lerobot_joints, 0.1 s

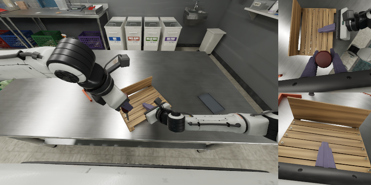R joints 56 40 -98 122 1 -55 75, 457 -24 35, 66 43 -62, 54 -84 0, 0. L joints 90 40 -80 134 82 -84 49, 355 63 202, 23 -25 -94, -72 -69 0, 37. Torso joints 339. Base. Head 2 51. Camera 146 2 543, 63 2 -78, 3 -100 0
{"right_j1.pos": 55.7, "right_j2.pos": 40.2, "right_j3.pos": -97.8, "right_j4.pos": 121.6, "right_j5.pos": 1.0, "right_j6.pos": -55.3, "right_j7.pos": 74.7, "right_grip.pos": 0, "left_j1.pos": 89.9, "left_j2.pos": 39.7, "left_j3.pos": -80.2, "left_j4.pos": 134.3, "left_j5.pos": 81.8, "left_j6.pos": -83.8, "left_j7.pos": 48.8, "left_grip.pos": 29, "t1.pos": 339.1, "forward.pos": 0.0, "left.pos": 0.0, "turn_left.pos": 0.0, "pan.pos": 1.7, "tilt.pos": 50.9}

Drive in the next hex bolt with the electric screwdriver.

{"right_j1.pos": 55.6, "right_j2.pos": 40.1, "right_j3.pos": -98.0, "right_j4.pos": 121.1, "right_j5.pos": 1.5, "right_j6.pos": -55.3, "right_j7.pos": 74.6, "right_grip.pos": 0, "left_j1.pos": 89.8, "left_j2.pos": 40.2, "left_j3.pos": -80.1, "left_j4.pos": 133.7, "left_j5.pos": 81.9, "left_j6.pos": -83.7, "left_j7.pos": 47.7, "left_grip.pos": 16, "t1.pos": 339.0, "forward.pos": 0.0, "left.pos": 0.0, "turn_left.pos": 0.0, "pan.pos": 1.8, "tilt.pos": 50.9}
